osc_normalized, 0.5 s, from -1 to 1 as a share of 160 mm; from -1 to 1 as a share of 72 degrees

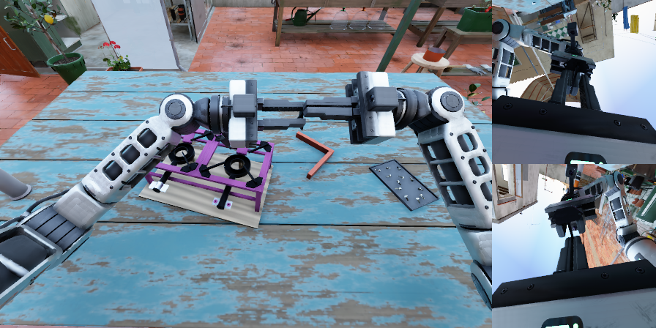R 403 -111 264, -2 100 3, -87 0 -50, 2. L 415 -93 243, 0 -100 1, 87 0 50, 20. Base. Head 0 50. Camera 117 0 460, 64 0 -77, 0 -100 0

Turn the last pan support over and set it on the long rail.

[0.000, 0.000, 0.000, 0.000, 0.000, 0.000, 1.00, 0.001, -0.002, -0.004, -0.007, 0.000, -0.001, 1.00, 0.000, 0.000, 0.000, 0.000, 0.000]
